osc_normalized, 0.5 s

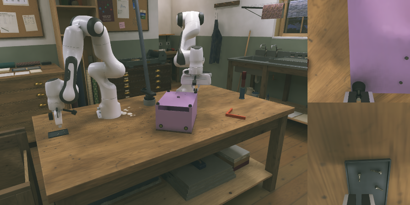R 148 -718 51, 0 0 -100, 99 -13 0, 8. L 403 141 192, 2 -1 -100, -73 -69 -1, 6. Camera 1519 -845 592, -82 48 -32, 51 86 -3

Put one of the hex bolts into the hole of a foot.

[0.000, 0.000, 0.000, 0.000, 0.000, 0.000, 0.78, -0.001, 0.000, -0.014, 0.000, 0.000, 0.000, 1.00]
